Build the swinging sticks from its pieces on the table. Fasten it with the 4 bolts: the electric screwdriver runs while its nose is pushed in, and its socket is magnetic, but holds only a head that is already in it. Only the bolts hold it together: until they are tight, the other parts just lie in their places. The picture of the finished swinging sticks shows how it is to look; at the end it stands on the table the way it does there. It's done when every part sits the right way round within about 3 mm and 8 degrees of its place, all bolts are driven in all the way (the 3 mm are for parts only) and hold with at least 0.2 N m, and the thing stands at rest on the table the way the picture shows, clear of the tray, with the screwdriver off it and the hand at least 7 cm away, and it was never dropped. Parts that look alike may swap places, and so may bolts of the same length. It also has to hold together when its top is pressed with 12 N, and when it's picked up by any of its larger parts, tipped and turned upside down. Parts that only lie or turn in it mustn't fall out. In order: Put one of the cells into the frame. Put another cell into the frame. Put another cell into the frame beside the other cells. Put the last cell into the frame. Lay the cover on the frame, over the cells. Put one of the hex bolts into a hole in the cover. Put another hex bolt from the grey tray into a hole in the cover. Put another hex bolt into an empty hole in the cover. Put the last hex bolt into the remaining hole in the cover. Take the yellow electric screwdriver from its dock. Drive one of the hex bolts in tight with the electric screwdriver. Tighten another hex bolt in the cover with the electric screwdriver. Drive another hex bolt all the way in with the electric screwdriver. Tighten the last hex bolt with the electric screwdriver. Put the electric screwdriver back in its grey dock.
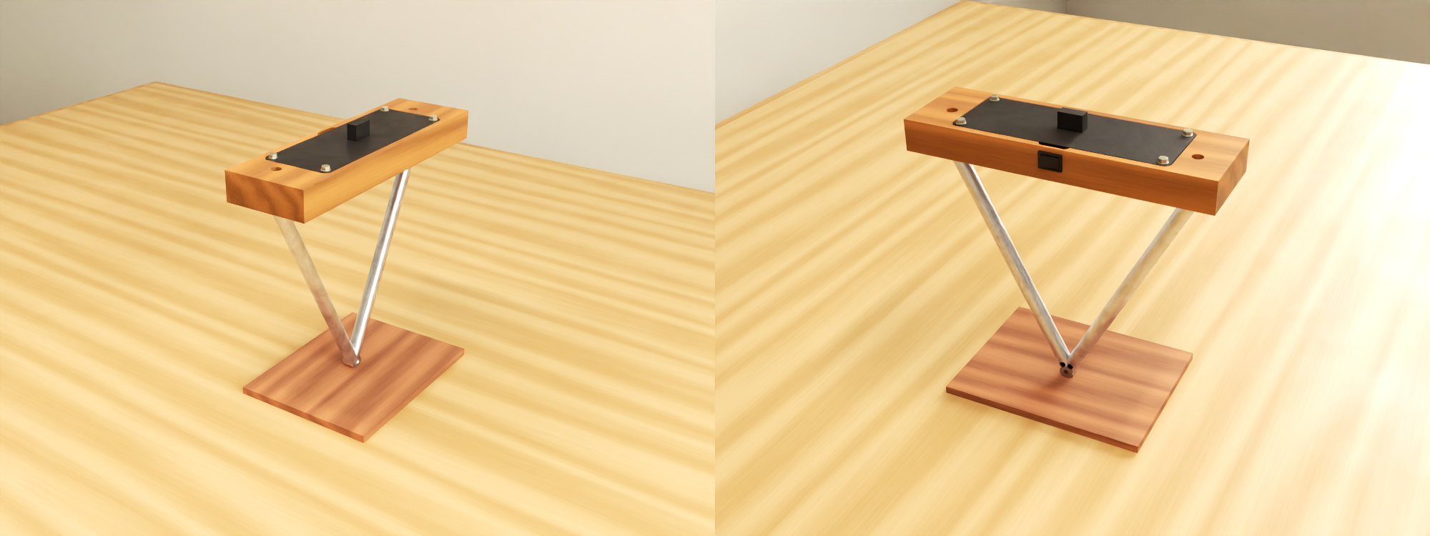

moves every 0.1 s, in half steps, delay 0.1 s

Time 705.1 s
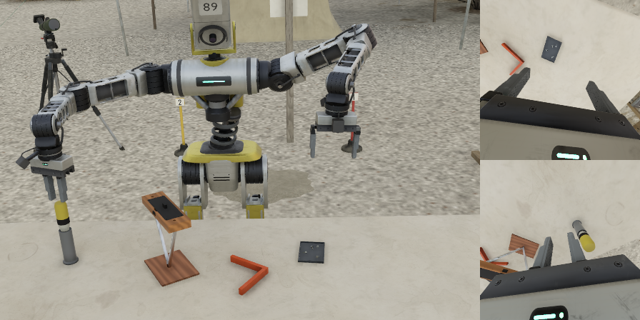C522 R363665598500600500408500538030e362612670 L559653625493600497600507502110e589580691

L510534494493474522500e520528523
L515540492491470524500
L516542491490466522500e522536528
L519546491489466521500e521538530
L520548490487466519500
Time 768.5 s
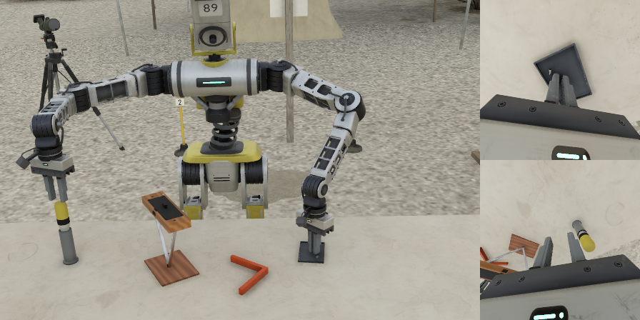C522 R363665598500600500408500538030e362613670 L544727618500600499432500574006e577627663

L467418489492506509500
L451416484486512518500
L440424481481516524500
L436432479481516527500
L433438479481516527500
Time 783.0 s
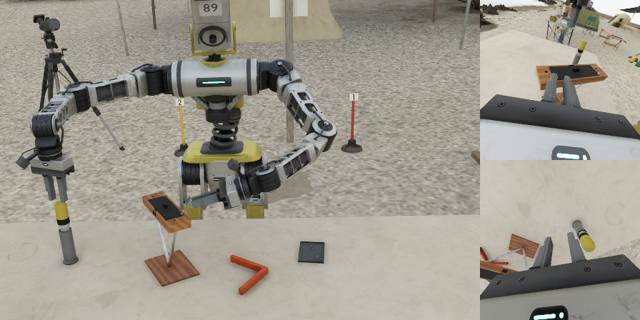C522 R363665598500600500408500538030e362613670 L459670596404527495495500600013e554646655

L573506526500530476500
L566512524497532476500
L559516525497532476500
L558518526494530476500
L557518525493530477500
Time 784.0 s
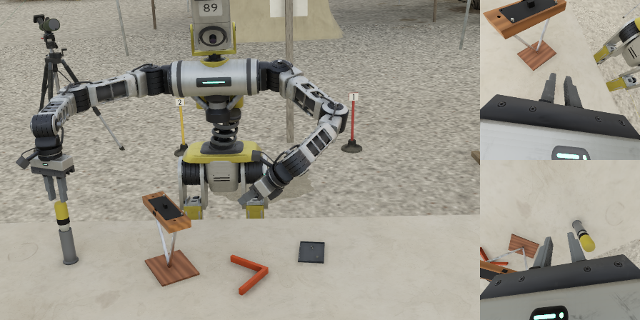C522 R363665598500600500408500538030e362613670 L492678610433566535547500588017e563632654

L558526521487530479500e511480501
L557526522486530481500
L557526519484530482500
L556528518484530482500
L554530516483530483505
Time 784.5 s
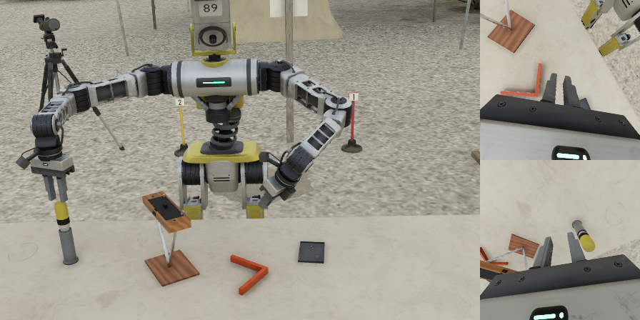C522 R363665598500600500408500538030e362613670 L508685615457581540569501572014e566628655

L554530516481530485500
L556532515481528485496
L554534513480528486500
L552536513478530487500
L552536513479530489500
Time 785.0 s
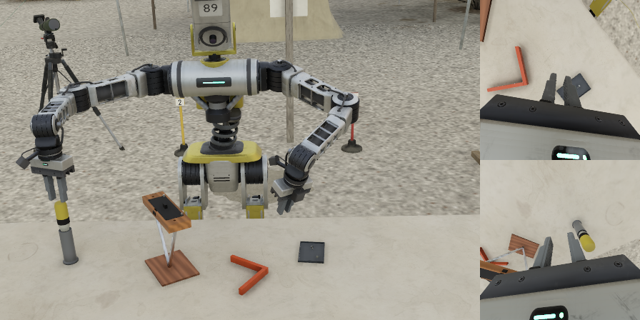C522 R363665598500600500408500538030e362613670 L522693620480592533586501551016e572626659

L549538513478528490500
L549540513476528491500
L545542511476530491500
L542544511478530493500
L539550508478530496500
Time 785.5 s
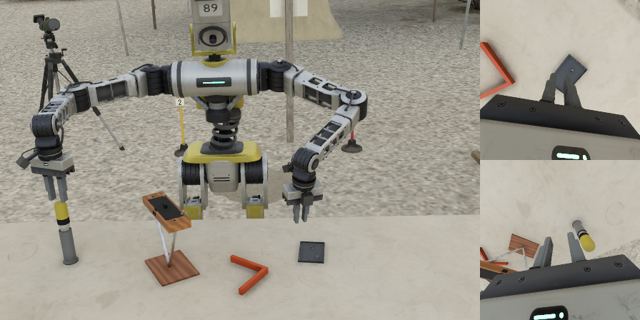C522 R363665598500600500408500538030e362613670 L535704623495599516597500525016e580626666

L539554508476528497500
L532562509480522499500e515508524
L526566509486516499500
L517554504
L508538503497502500500
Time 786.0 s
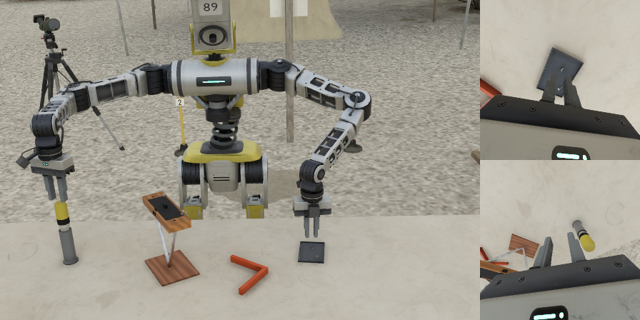C522 R363665598500600500408500538030e362612670 L544720626499600500600501504016e585629673

L500518500
L500506500
hold
hold
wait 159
L498502501500500500503
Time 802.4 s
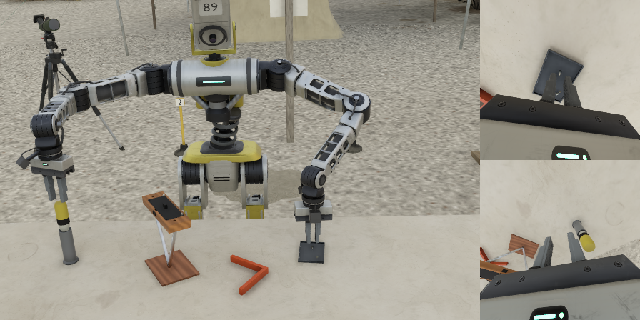C522 R363665598500600500408500538030e362612670 L544723625499600499600501504016e584631673

L498504504500498500500
L498508507500498500497
L499508508500498500500
L499508508500498500497
L498508507500496500500
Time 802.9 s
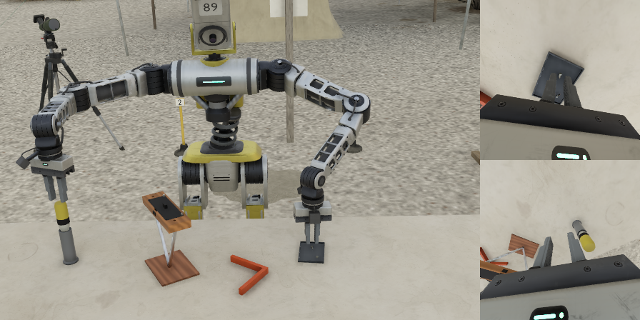C522 R363665598500600500408500538030e362612670 L544725627499600499600501505016e584632673

L498508507
L498508507
L500510506
L500512503
L498512501500498500503
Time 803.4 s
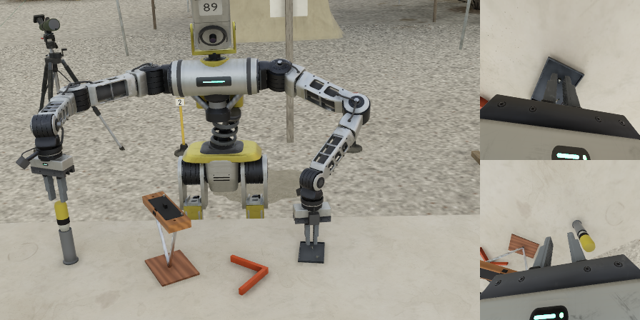C522 R363665598500600500408500538030e362612670 L543727628499600499600501507013e584632674

L499510498
L500510497500500500497
L502510499
L500510500
L500500500
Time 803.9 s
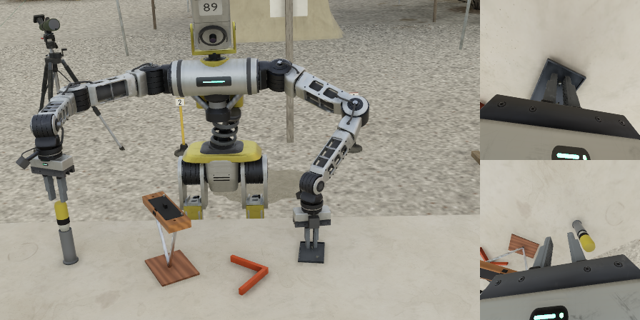C522 R363665598500600500408500538030e362612670 L543730628499600500600501508013e583634673

hold
hold
L500500500500500500503
hold
L500500500500500500497
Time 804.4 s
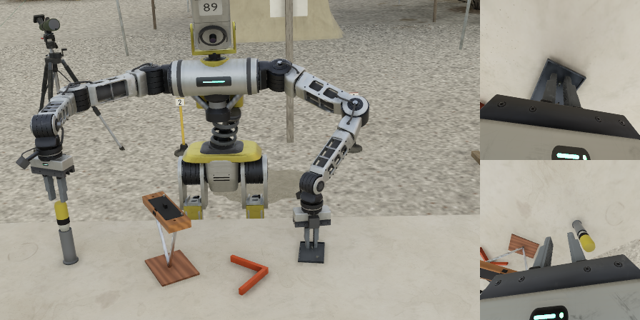C522 R363665598500600500408500538030e362612670 L543730628499600500600501508016e583634673

hold
hold
hold
L500500500500500500497
hold
L500500500500500500497
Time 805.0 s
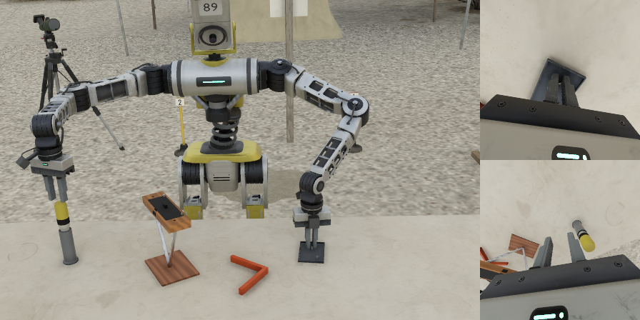C522 R363665598500600500408500538030e362612670 L543730628499600500600501508009e583634673

hold
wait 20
L500498500
L499486498
L497470497
L490446495503496500500
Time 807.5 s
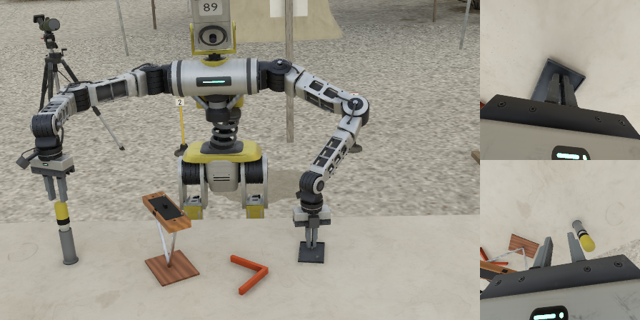C522 R363665598500600500408500538030e362612670 L543728628499600500600501508007e584633673

L481424493506490500500
L467418489514482501500
L458424489521476503500
L454436487522472504500
L455448489522470504500
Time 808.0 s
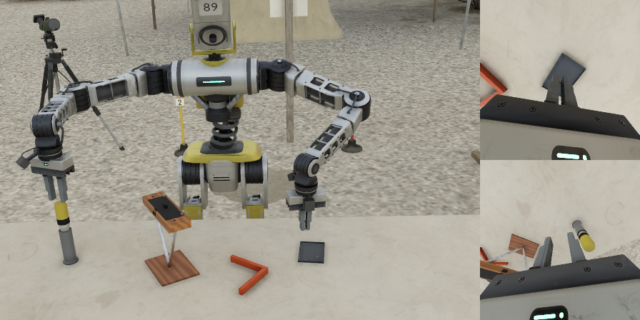C522 R363665598500600500408500538030e362612670 L537710626497600508598501520007e583628670

L454454490522470507500
L453454488522470510500
L450454488522470510500
L447454485519470510500
L446456487519470513500
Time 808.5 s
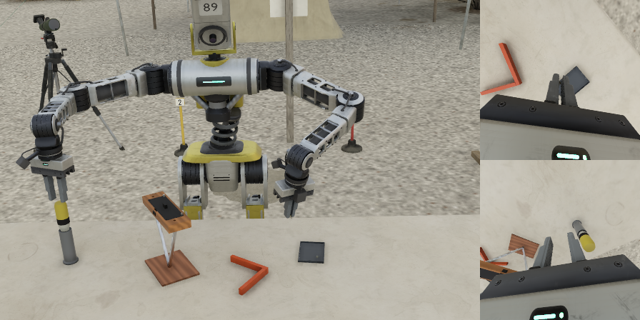C522 R363665598500600500408500538030e362612670 L524697623486595526589501546007e576627663

L446460487519470513500
L443464484519470513500
L442466482518470514500
L442466482517468517500
L442464482516468518500e484498488
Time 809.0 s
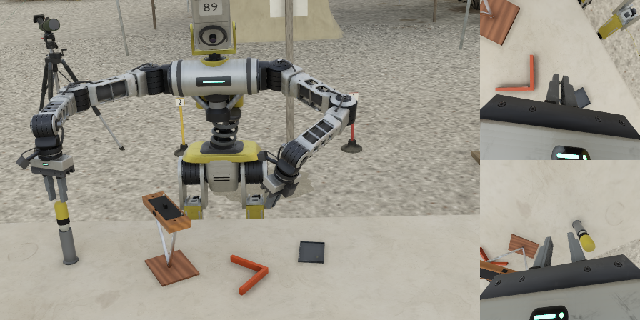C522 R363665598500600500408500538030e362612670 L509686619466587536572500569007e570627657

L440466481513470518500
L440468478513470518500
L439470476513470521500
L439470476510470520500
L438474475510470520500
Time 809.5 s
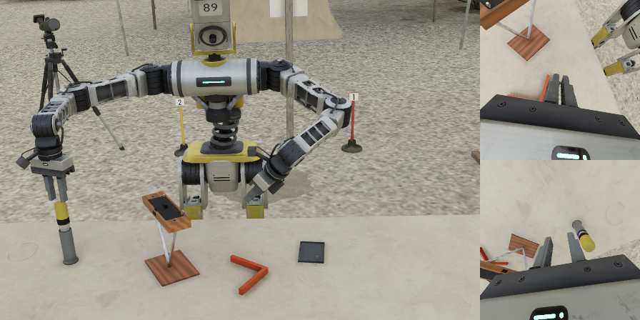C522 R363665598500600500408500538030e362612670 L493677613442574533550500587007e565628654

L439476473510470520500
L438478472509470522500
L437478473506468522500
L435478472504468523500
L437478470504470523500
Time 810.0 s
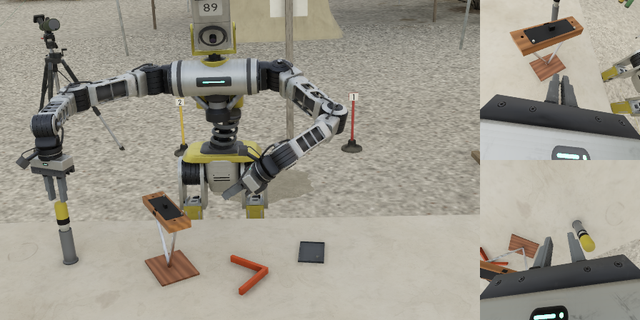C522 R363665598500600500408500538030e362612670 L477671605422559519524500597007e562632653

L437480470503470524500
L435482472501470523500
L435484472500468524500
L435490472499468523500
L433502469497470521500
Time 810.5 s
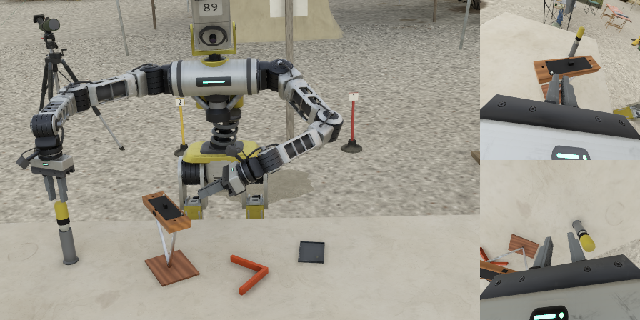C522 R363665598500600500408500538030e362612670 L459665598408540496496500600007e557639654

L426510467496472522500
L428522470496478517500
L436530476496484511500
L454530484
L472528493
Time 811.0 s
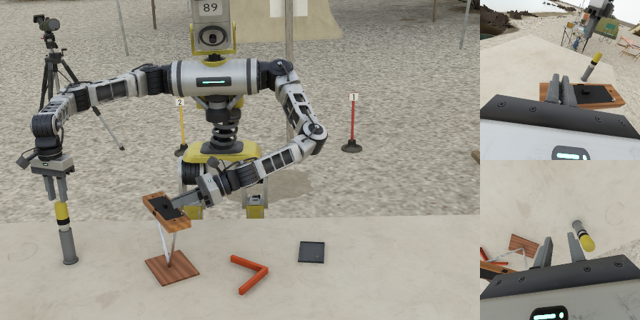C522 R363665598500600500408500538030e362612670 L441669590406524475474500597007e544648653

L488514495
hold
hold
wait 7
L500502500
hold
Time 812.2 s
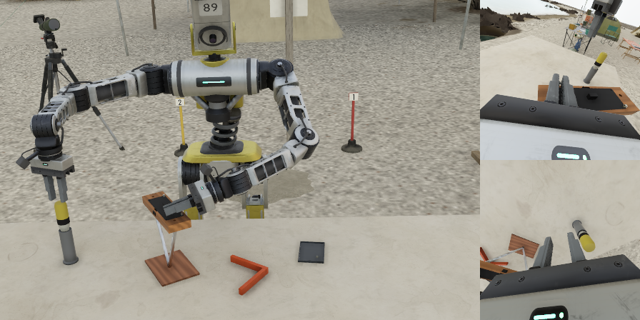C522 R363665598500600500408500538030e362612670 L438672588406524474473500596007e540651654

hold
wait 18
L500502500
L497506500
L497508500
L498508501
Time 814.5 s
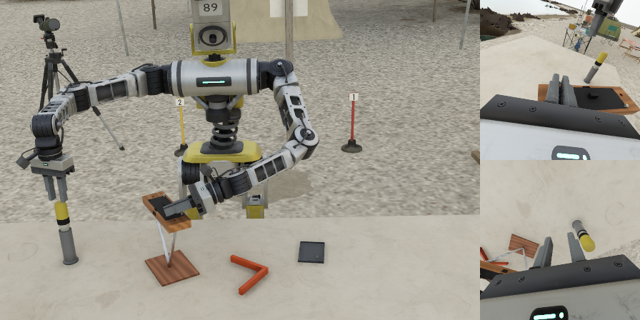C522 R363665598500600500408500538030e362612670 L437673588406524474473500596007e539651654

L500508500
L502506499
L502504499
L502504499
L501504502
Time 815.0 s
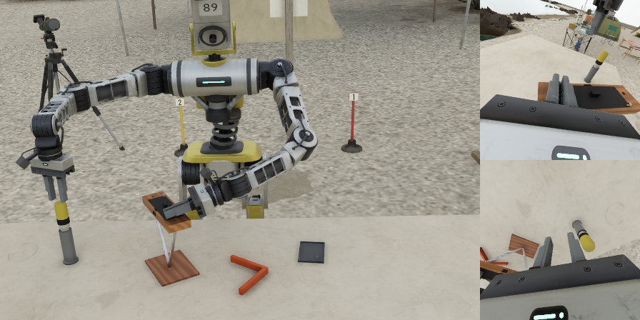C522 R363665598500600500408500538030e362612670 L437675588406524474473500596007e538652654

hold
L500504503
L498504501
hold
hold
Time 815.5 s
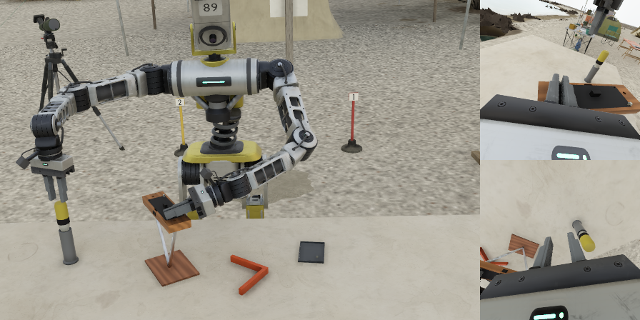C522 R363665598500600500408500538030e362612670 L437675588406523474473500596007e538653655

L499500498
hold
L500500500
L501502502
L501506502
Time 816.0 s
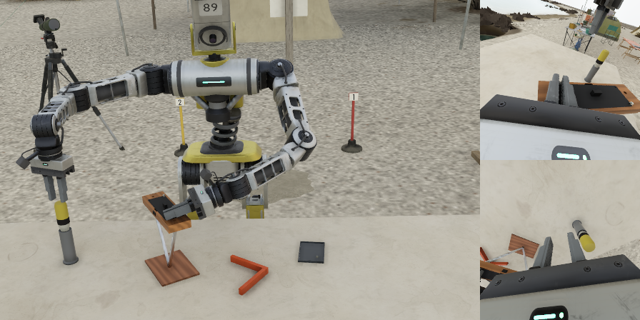C522 R363665598500600500408500538030e362612670 L437676588406524474473500596007e538653655

L500506500
L500506500
L500508503
hold
L500500500500500500500
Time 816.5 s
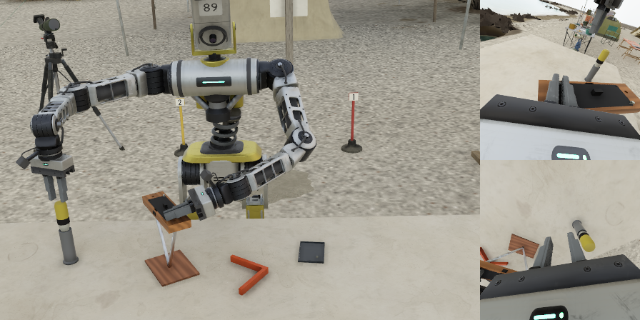C522 R363665598500600500408500538030e362612670 L437676588406523474473500596007e537653655

hold
hold
hold
hold
hold
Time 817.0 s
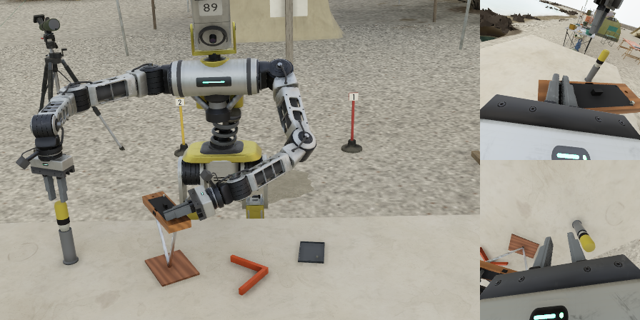C522 R363665598500600500408500538030e362612670 L437676588406523474473500596007e537654655

hold
hold
hold
hold
hold
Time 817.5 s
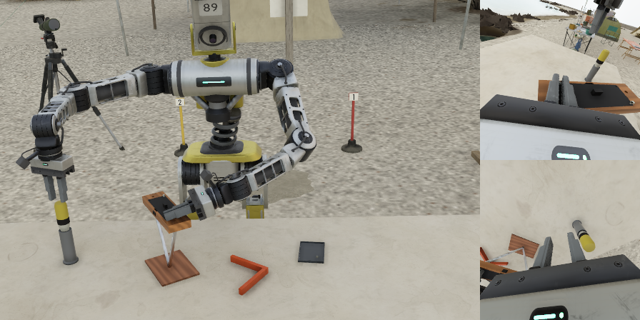C522 R363665598500600500408500538030e362612670 L437676588406523474473500596007e537654655

hold
hold
hold
hold
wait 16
L500500500500500500507
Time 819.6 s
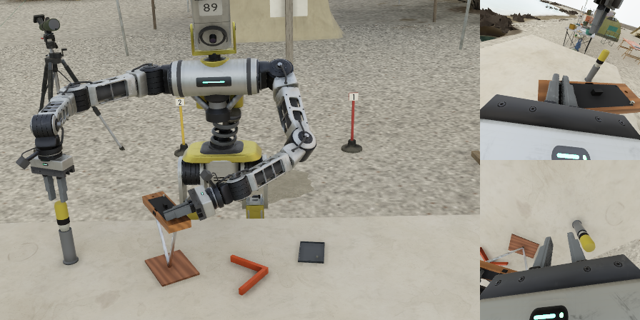C522 R363665598500600500408500538030e362612670 L437676588406523474473500596007e537653655

hold
L500500500502500499500
hold
hold
hold
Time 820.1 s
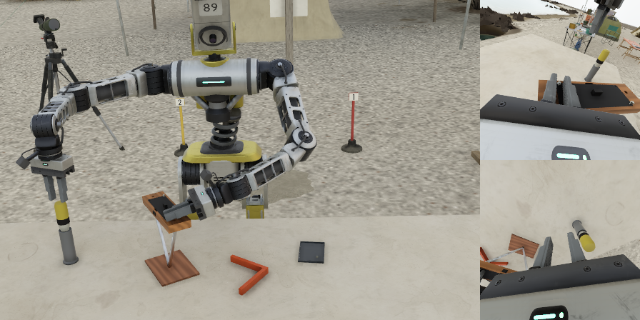C522 R363665598500600500408500538030e362612670 L437676588406524474473500596014e538653655

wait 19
L507492502
L518482505
L541468507500500497500
L563458511502498496500
L587460517504496489500
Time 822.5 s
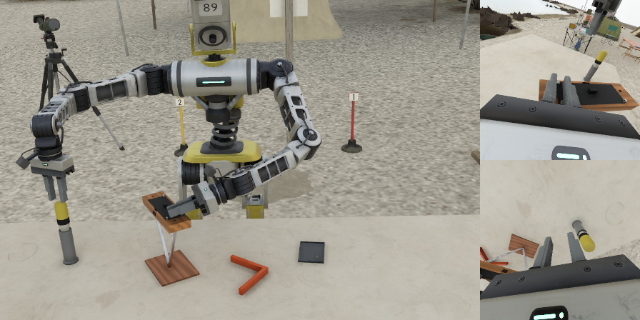C522 R362665598500600500408500538030e362612670 L441673589407524474473500596014e543651655

L602476525506492479500
L605492522507488472500
L599504519510488469500
L594514516513488467500
L595524517515488466504
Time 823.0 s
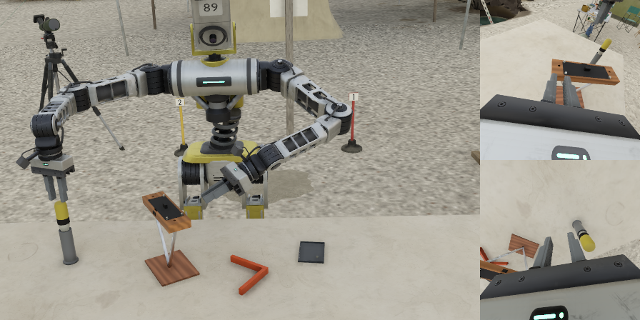C522 R363665598500600500408500538030e362612670 L467667595415543468465500594014e568631657

L598530518515486466500
L598532518515486466500e537446524
L595536517516486467500
L594540519516486467500
L595544520518488469500
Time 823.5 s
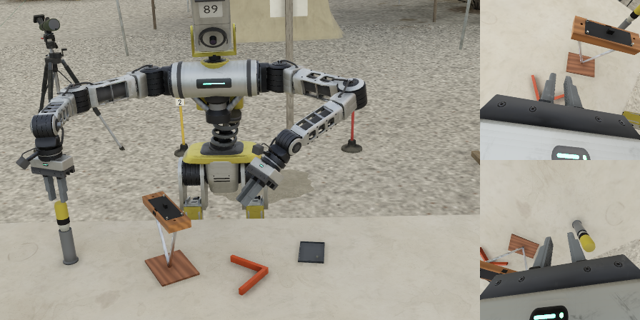C522 R363666598500600500408500538030e362613670 L492675600437570467453500588018e579616663

L594548519518488469500
L591550519519486470503e511486512
L588550518520486469500
L585554521520486469497
L582560524522486470500
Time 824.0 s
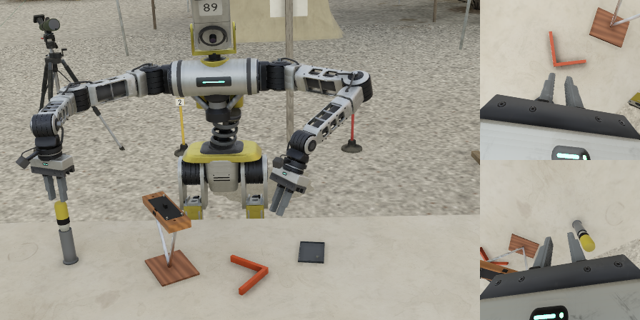C522 R363665598500600500408500538030e362612670 L517688605463589474443500582021e584612668

L579562521523486472500
L578564519523486472500
L574570517522488473500
L568580517521488476500
L553580512515490481503
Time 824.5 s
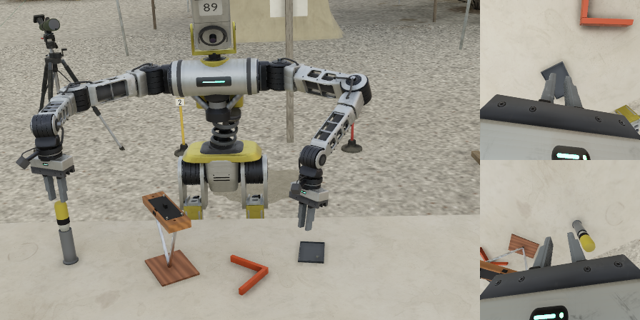C522 R363665598500600500408500538030e362612670 L538705611490599491433500574018e582615666

L536576508509494489500e474528480
L521560503503498495497
L510542502
L503522500
L499506498500500500500
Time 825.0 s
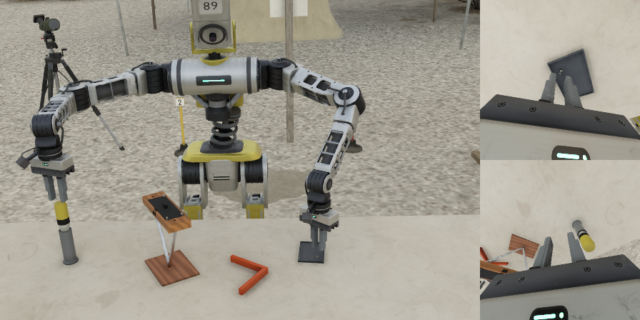C522 R363665598500600500408500538030e362612670 L547723613500600500429500570018e576622661

hold
L500500500
L500500500500500500503
hold
L500500500500500500497
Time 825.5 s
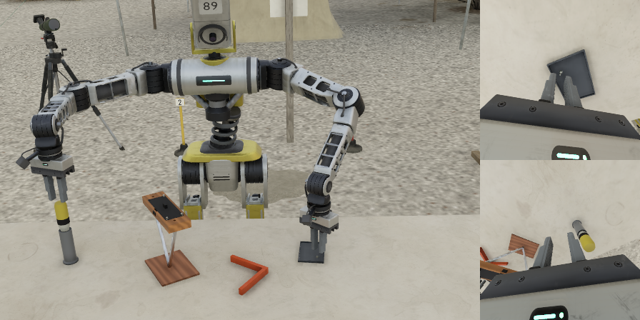C522 R363665598500600500408500538030e362612670 L547723613500600500429500570021e576623661

hold
hold
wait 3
L500500500500500500503
hold
L500500500500500500497
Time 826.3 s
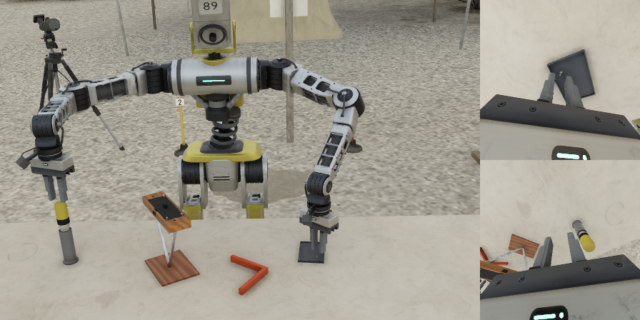C522 R363665598500600500408500538030e362612670 L547723613500600500429500570021e576623661

hold
hold
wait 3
L500500500500500500503
hold
L500500500500500500497
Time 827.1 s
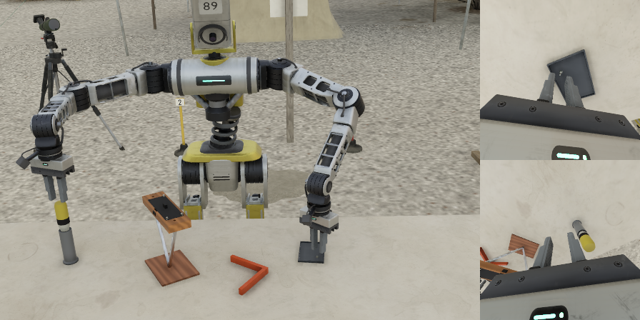C522 R363665598500600500408500538030e362612670 L547723613500600500429500570021e576623661

hold
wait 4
L500500500500500500503
hold
L500500500500500500497
hold
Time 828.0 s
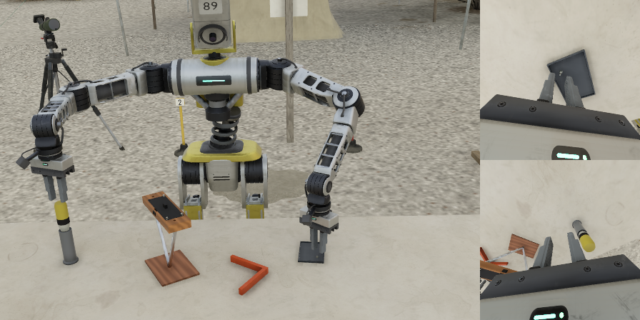C522 R363665598500600500408500538030e362612670 L547723613500600500429500570021e576623661

hold
hold
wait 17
L500500500500500500497
L499502498500498500507
L496506495
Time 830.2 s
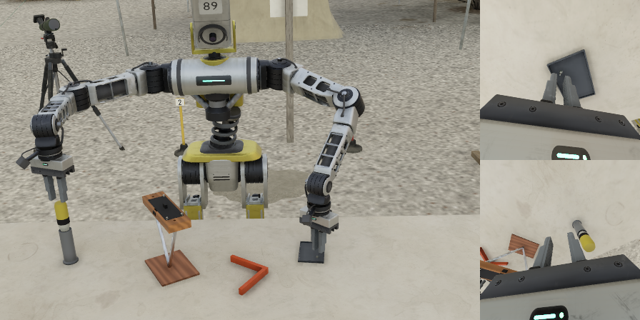C522 R363665598500600500408500538030e362612670 L547723613500600500429500570014e576623661

L493510495500498500500
L492510497500498500500
L495510497500496500500
L496510495500496500503
L497510497
